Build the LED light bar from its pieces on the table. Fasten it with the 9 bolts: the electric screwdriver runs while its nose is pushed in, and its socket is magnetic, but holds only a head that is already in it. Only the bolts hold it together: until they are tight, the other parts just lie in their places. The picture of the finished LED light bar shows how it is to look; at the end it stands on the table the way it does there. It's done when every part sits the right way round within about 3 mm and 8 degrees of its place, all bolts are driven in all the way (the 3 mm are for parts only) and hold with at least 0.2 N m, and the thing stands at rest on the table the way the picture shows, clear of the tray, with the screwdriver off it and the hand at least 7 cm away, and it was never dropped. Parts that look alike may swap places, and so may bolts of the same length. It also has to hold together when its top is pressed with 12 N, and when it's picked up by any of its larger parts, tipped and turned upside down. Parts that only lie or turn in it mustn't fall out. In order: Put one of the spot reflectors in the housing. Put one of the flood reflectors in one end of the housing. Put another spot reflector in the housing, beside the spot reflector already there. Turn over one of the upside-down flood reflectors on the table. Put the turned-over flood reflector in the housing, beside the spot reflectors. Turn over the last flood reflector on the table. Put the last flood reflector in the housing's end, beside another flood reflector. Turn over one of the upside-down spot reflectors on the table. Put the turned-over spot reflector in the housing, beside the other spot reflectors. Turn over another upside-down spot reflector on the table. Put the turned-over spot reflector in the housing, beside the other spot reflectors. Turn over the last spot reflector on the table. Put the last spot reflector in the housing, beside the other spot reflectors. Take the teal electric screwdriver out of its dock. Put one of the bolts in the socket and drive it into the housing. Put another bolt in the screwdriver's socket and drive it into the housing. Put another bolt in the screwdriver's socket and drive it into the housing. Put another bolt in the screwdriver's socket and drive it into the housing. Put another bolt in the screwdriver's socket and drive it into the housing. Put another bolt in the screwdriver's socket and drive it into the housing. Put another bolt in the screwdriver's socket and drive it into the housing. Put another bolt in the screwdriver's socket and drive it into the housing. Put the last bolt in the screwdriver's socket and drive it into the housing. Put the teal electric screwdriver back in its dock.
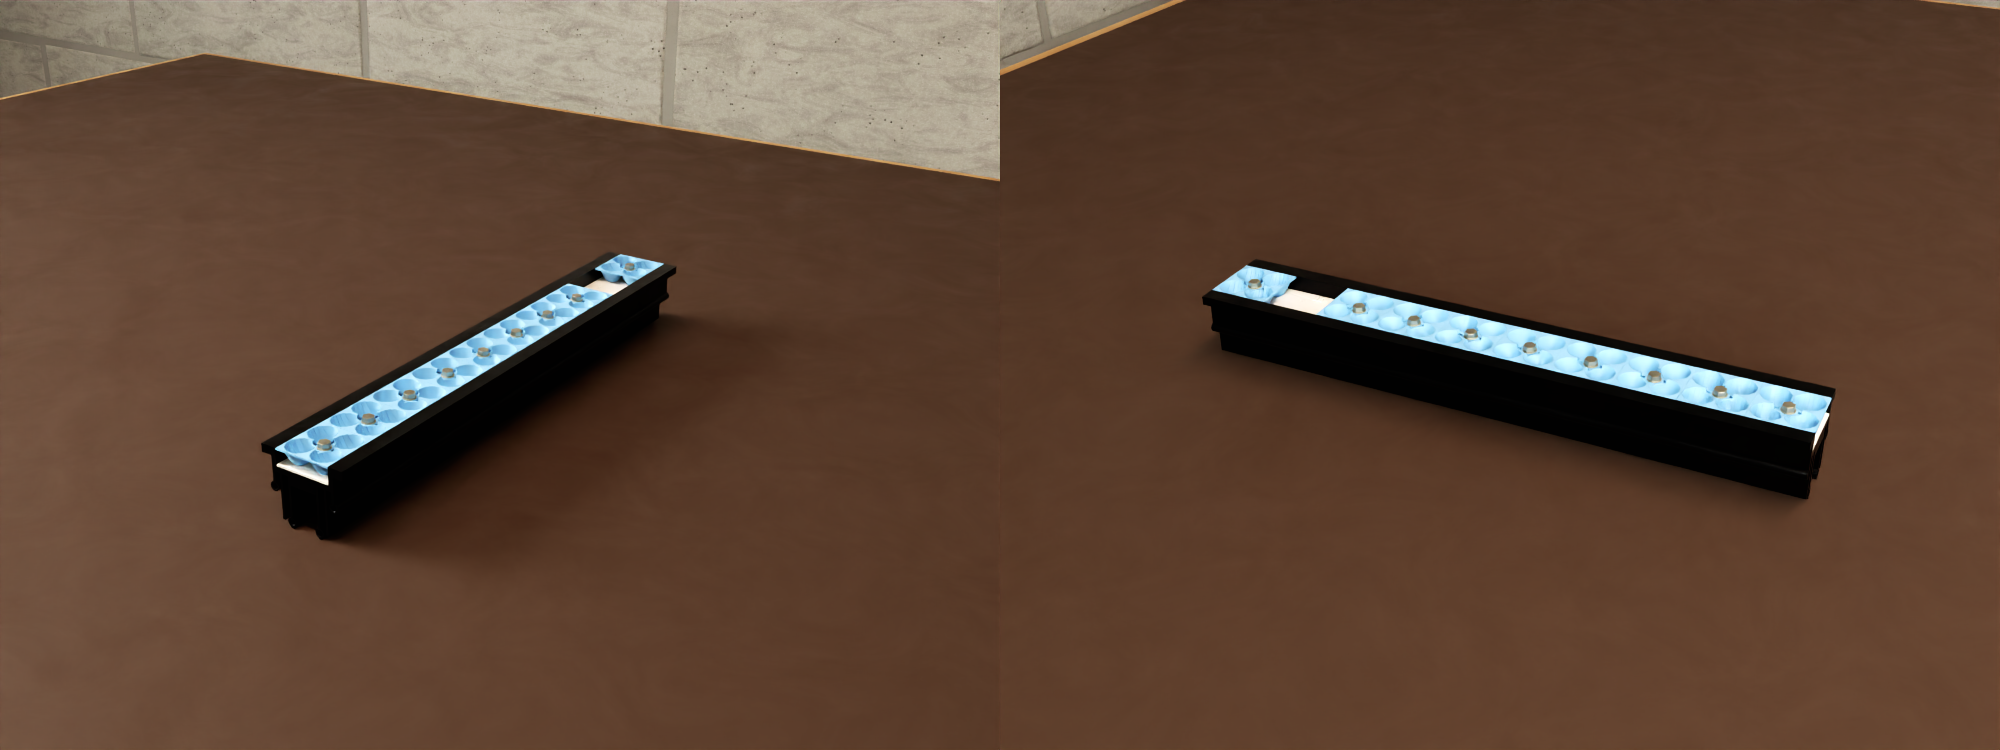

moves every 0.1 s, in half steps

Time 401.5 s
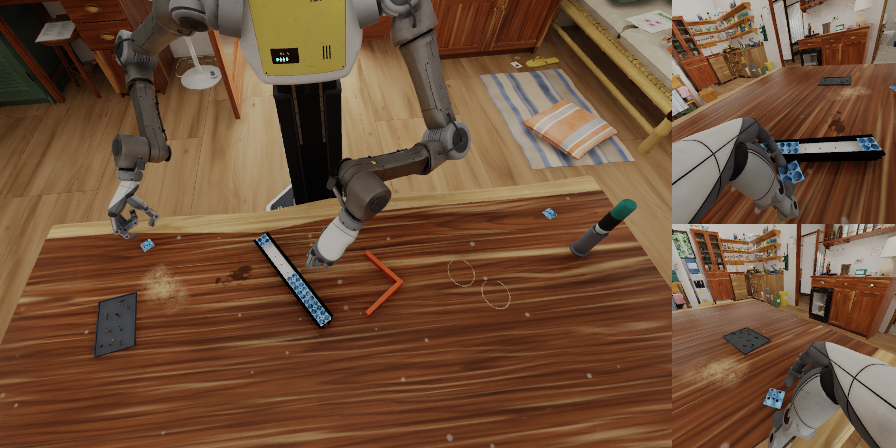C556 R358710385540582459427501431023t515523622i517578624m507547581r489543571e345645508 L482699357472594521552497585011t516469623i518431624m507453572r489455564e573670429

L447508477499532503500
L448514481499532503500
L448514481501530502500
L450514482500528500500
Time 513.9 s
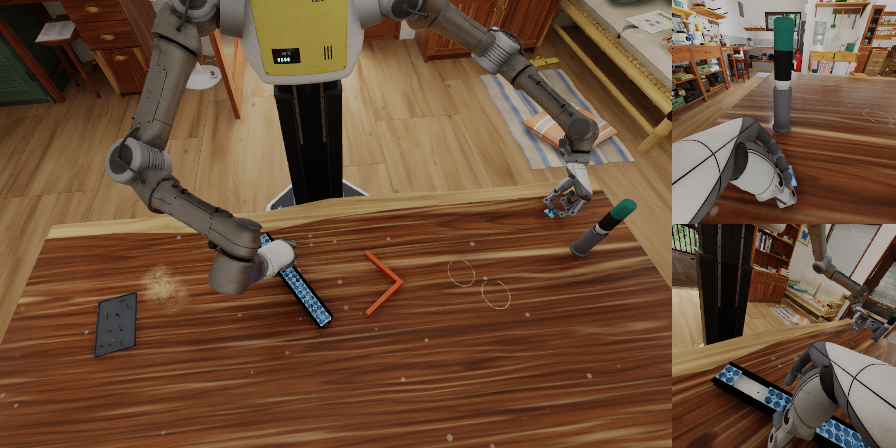C556 R458701353485597521577499564023t515523622i517579623m507547580r489544571e388642385 L657715401450582474450497587000t518457622i520439623m507452568r489455561e615646500

L498496501t501492497
Lt501492497
Lt501492497
Lt501492497
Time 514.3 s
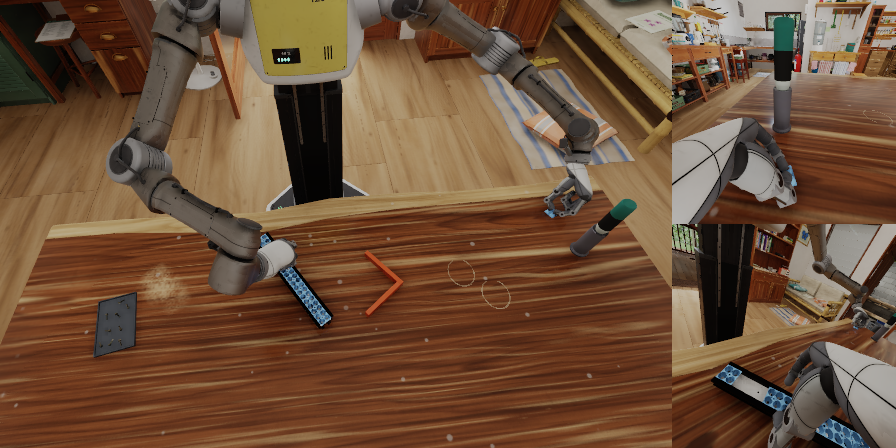C556 R458701353485597521577499564023t515523622i517579623m507547580r489544571e388642385 L657714401449582474450497587000t518457622i520439623m507451568r488453560e615646500

hold
hold
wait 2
L496496501501500496500
L496494501505500490500
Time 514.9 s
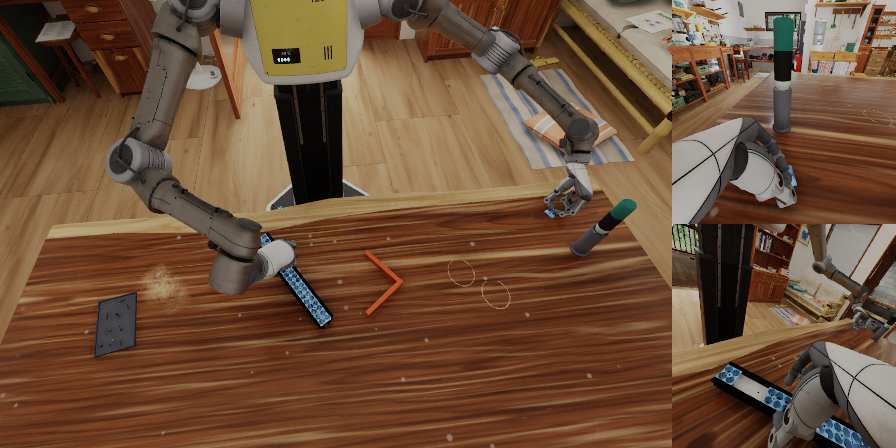C556 R458701353485597521577499564023t515523622i517579623m507547580r489544571e388642385 L657714401450583474450497587000t518457622i520439623m507451567r488453560e615646500

L494492500508502487500
L494492500508502485500
L492492501508500485500
L494492500509500482500
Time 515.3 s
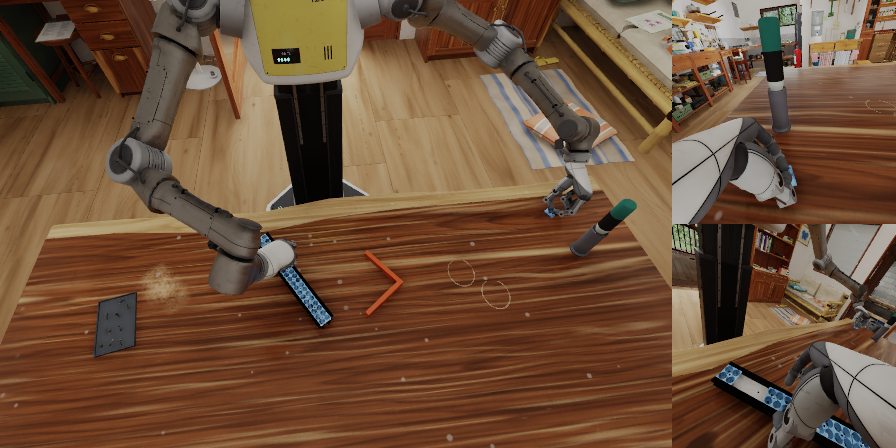C556 R458701353485597521577499564023t515523622i517579623m507547580r489544571e388642385 L657714401459589480451497587000t518457622i520439623m507451567r488453560e617642503

L494492500509502482500
L494492500509502482500
L493492498509500482500
L493494498509500482500
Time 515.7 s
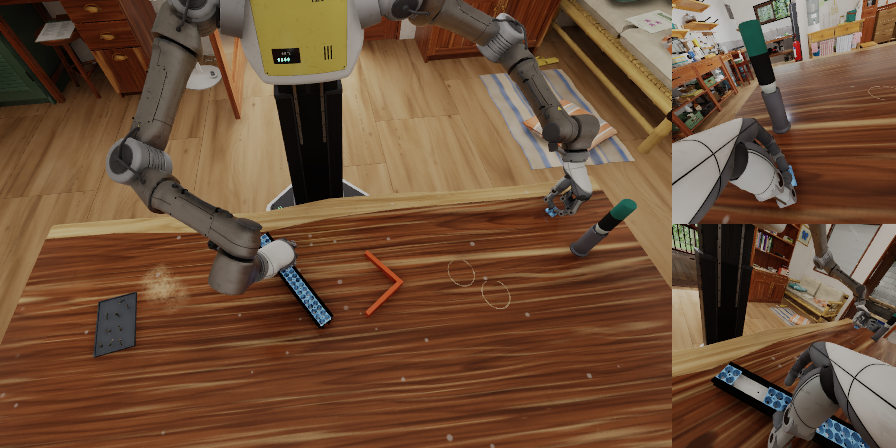C556 R458701353485597521577499564023t515523622i517579623m507547580r489544571e388642385 L656713401471595487451497587000t518457622i520439623m507451567r488453560e618639505

L494496500509500482500
L494496500510502484500
L494496500510502484500
L496494499509500482500e499504496
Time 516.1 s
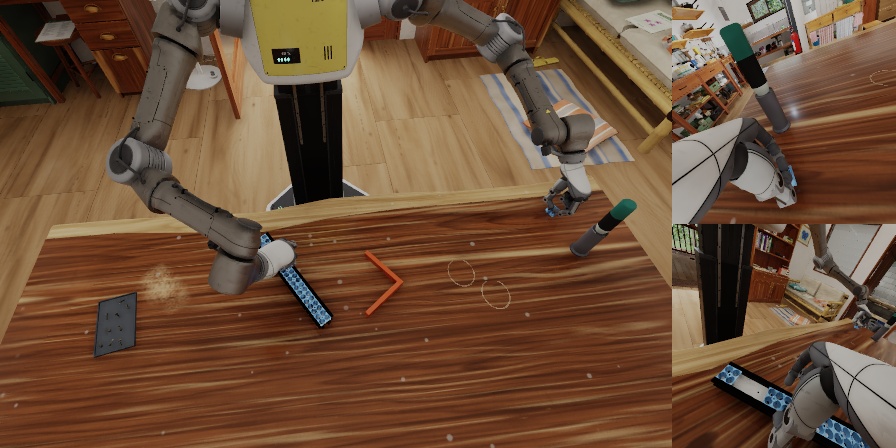C556 R458701353485597521577499564023t515523622i517579623m507547580r489544571e388642385 L656713400482598494451497587000t518457623i520439623m507451567r488453560e617640505

L496496501509500482500
L494496500509500482500
L494498500509500482500
L494498500509500482500
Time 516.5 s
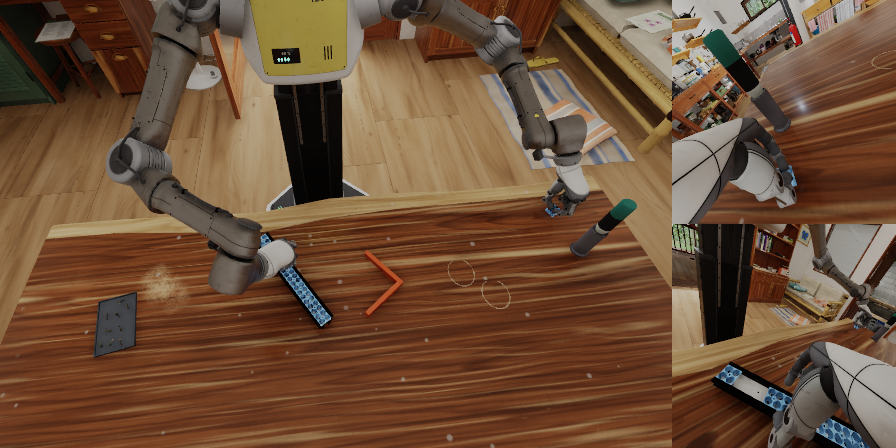C556 R458701353485597521577499564023t515523622i517579623m507547580r489544571e388642385 L656713401495600501450497587000t518457623i520439623m507451567r488453560e616642505

L496496499509502482500
L496498499512502484500
L496496499512500484500
L496496499509500482500
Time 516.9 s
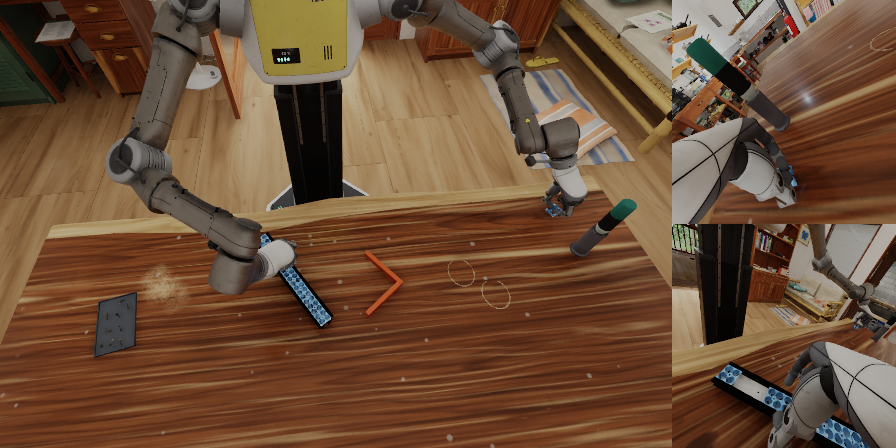C556 R458701353485597521577499564023t515523622i517579623m507547580r489544571e388642385 L656713401507599508451496587000t518458623i520439623m507451567r488453560e615644503

L494498500509500482500
L496500499509500482500t502491496
L496500499509500482500
L496500499511502482500
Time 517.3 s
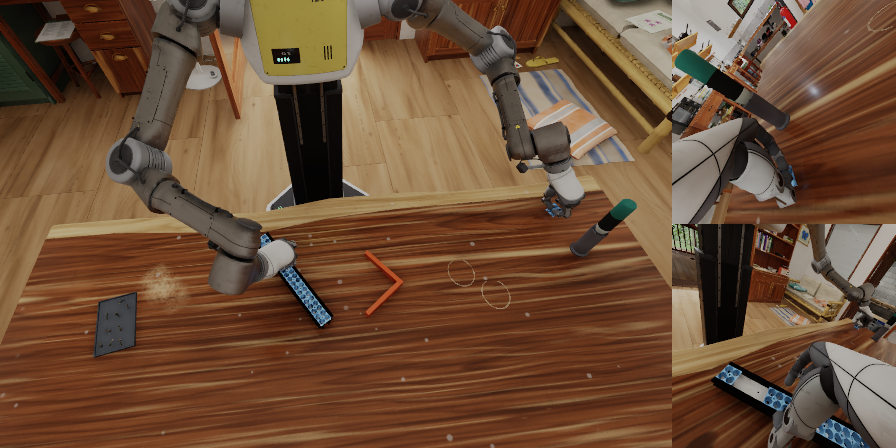C556 R458701353485597521577499564023t515523622i517579623m507547580r489544571e388642385 L656713400518597514450497587000t518457623i520439623m507451567r488453560e614647501

L496500501512502484500
L494500502510500484500
L496498499509500482500
L496498499509500482500
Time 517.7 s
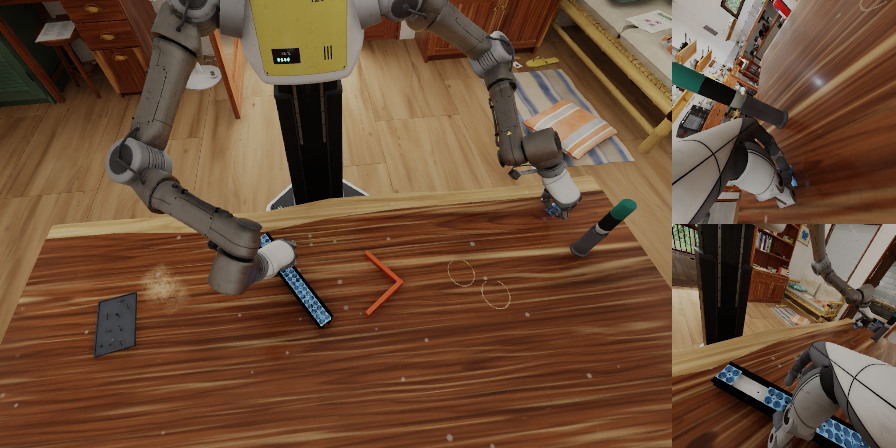C556 R458701353485597521577499564023t515523622i517579623m507547580r489544571e388642385 L656713401531592522450496587000t518457623i520439623m507451567r488453560e613649499

L496498499509502482500
L494500500509502482500
L494498502511500482500
L496500501512500484500
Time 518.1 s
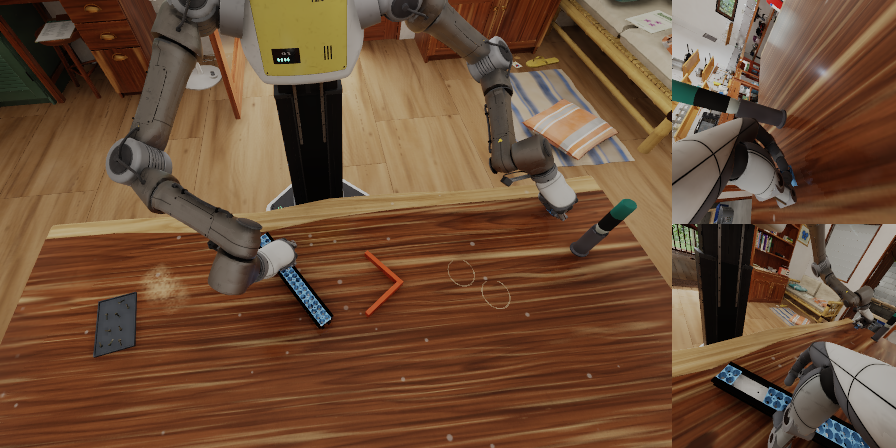C556 R458701353485597521577499564023t515523622i517579623m507547580r489544571e388642385 L656713401543586528450496587000t518457622i520439623m507451567r488453560e612652496

L497500499510500484500
L496500499509500482500
L496500501509500482500
L496500499509502482500
